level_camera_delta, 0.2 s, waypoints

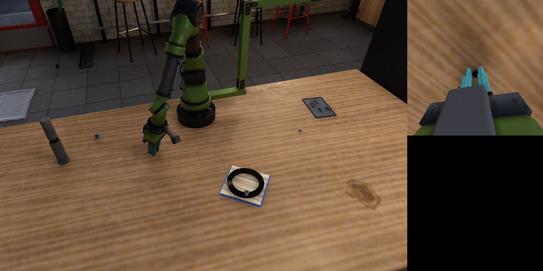R -209 765 818, -23 97 11, 42 0 91, 15. Camera 782, -1 65 76, 100 2 0

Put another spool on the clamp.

R500500500499500499494
